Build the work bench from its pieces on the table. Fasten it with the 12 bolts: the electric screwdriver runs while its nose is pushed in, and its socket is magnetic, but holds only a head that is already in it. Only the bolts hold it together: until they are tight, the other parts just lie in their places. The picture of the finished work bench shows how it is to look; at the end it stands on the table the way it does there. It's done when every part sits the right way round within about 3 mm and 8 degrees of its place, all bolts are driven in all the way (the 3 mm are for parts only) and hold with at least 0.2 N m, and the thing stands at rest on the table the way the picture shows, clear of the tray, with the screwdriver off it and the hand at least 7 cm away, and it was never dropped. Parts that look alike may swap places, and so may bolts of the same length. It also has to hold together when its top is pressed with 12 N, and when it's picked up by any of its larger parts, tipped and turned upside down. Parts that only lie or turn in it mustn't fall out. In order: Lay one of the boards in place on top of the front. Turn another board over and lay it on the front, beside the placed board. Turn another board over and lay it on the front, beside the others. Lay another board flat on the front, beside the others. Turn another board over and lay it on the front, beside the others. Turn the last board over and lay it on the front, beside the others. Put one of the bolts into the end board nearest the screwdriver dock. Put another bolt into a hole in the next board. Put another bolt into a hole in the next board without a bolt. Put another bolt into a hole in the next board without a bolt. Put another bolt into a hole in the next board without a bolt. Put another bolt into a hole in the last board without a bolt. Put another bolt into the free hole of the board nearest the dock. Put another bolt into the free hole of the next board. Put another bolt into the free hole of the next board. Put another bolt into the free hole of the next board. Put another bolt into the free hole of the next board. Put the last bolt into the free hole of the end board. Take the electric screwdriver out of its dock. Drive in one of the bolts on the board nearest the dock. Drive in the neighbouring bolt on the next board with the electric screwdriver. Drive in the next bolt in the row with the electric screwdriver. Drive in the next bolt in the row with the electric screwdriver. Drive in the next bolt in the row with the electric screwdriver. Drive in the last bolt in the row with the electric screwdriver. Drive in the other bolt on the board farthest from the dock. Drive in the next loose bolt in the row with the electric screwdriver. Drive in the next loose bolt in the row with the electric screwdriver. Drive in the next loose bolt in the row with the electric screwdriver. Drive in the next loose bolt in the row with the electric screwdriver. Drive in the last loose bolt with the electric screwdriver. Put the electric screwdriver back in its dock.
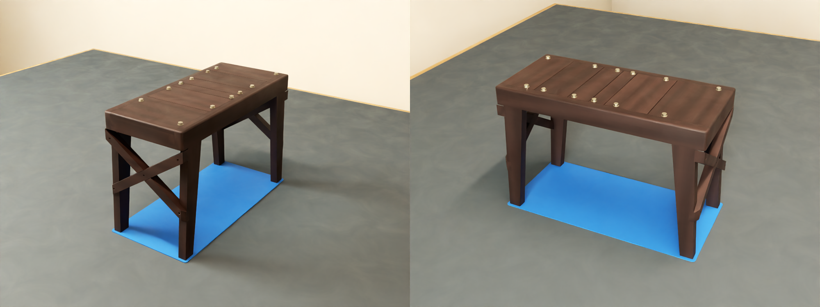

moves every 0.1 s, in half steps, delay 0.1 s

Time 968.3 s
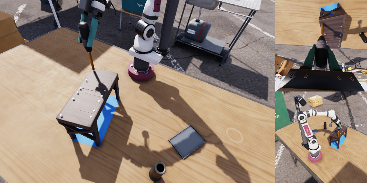C549 R456574368473586457585501448035

R500510500
R500512500
hold
R500510500
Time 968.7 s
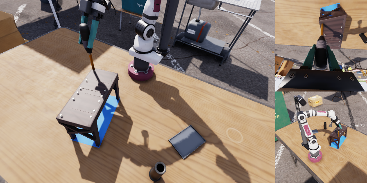C549 R456575368473586457585501448035

hold
hold
R500510500
hold
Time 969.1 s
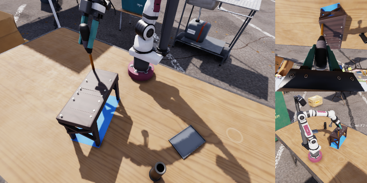C549 R456575368473586457585501448035

hold
R500510500
hold
R500512500
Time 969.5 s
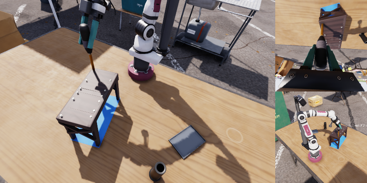C549 R456575368473586457585501448035

hold
hold
hold
hold
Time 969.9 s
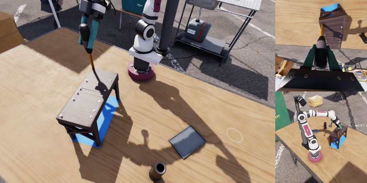C549 R456575368473586457585501448035

hold
hold
hold
hold
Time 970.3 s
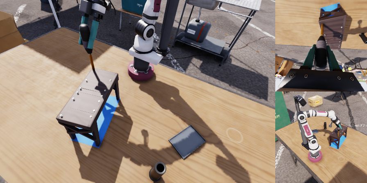C549 R456575368473586457585501448035

hold
hold
hold
hold
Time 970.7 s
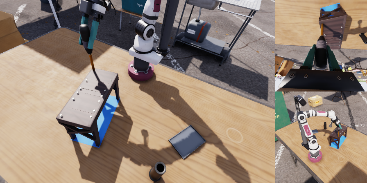C549 R456576368473586457585501448035

hold
hold
hold
hold
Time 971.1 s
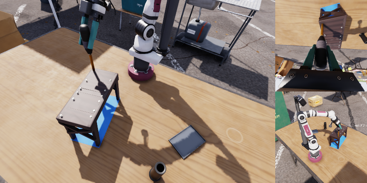C549 R456576368473586457585501448035

hold
hold
hold
hold
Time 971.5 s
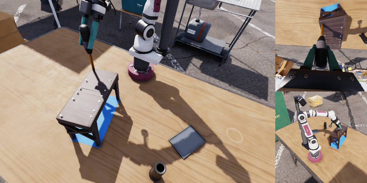C549 R456576368473586457585501448035

hold
R501508502
hold
hold
